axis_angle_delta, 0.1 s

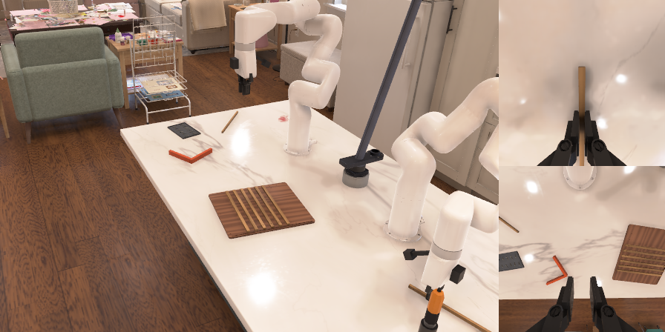R 329 -327 1091, 0 1 -100, 0 100 1, 22. L 211 613 789, 0 0 -100, -96 -27 0, 6. Camera 1141 1253 1740, -41 -77 -49, -89 46 2

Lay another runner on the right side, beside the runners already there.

right position: -0.2 1.7 0.1; rotation: 0.99 0.10 0.00 3.0
left position: 0.0 0.0 1.5; gripper: 0.0
